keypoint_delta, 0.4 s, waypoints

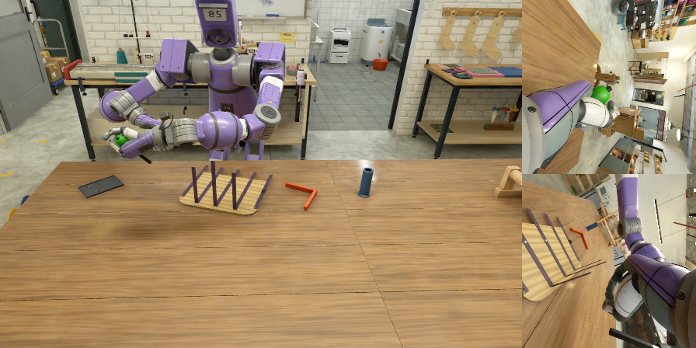R -318 562 1105, 24 82 -52, 96 -26 3, 0, tips 18 39 106, 20 51 108, 7 45 63, -10 44 56. L -435 429 960, -89 -27 37, 45 -63 63, 0, tips 35 -64 103, 20 -38 67, 6 -37 66, -9 -35 60. Base. Camera 1547, 1 50 86, 100 -2 0

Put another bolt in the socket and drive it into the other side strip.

R489513494499490486499490486t501511494i501489493m500500500r500500500 L500499500500501500500501500t499499499i502492491m499492493r500491492 B500500500
